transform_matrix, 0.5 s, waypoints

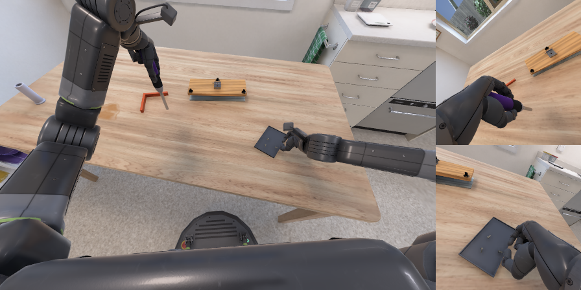R 422 -295 35, 15 27 -95, 84 -54 -2, 1, tips 17 35 106, 18 59 107, 7 43 74, -10 40 66, -21 39 60. L 563 171 276, -4 3 -100, -99 -12 4, 23, tips 16 -26 124, 23 -64 125, 6 -64 125, -10 -43 56, -22 -42 51. Base. Head -3 53. Camera 109 -6 556, 53 -3 -85, -6 -100 0
right matrix: 0.518 0.841 0.154 0.422 0.796 -0.541 0.272 -0.295 0.312 -0.018 -0.950 0.035; gripper: 0.001; thumb: 0.017 0.035 0.106; index: 0.018 0.059 0.107; middle: 0.007 0.043 0.074; ring: -0.010 0.040 0.066; little: -0.021 0.039 0.060
left matrix: 0.116 -0.992 -0.044 0.563 -0.992 -0.118 0.034 0.171 -0.039 0.040 -0.998 0.276; gripper: 0.023; thumb: 0.016 -0.026 0.124; index: 0.023 -0.064 0.125; middle: 0.006 -0.064 0.125; ring: -0.010 -0.043 0.056; little: -0.022 -0.042 0.051
base: 0.000 0.000 0.000
head: -0.059 0.922

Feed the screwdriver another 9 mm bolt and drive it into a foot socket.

right matrix: 0.530 0.832 0.166 0.422 0.790 -0.555 0.261 -0.293 0.309 -0.008 -0.951 0.030
left matrix: 0.116 -0.992 -0.044 0.563 -0.993 -0.117 0.034 0.171 -0.039 0.040 -0.998 0.277; gripper: 0.008; thumb: 0.017 -0.050 0.116; index: 0.022 -0.053 0.122; middle: 0.006 -0.053 0.120
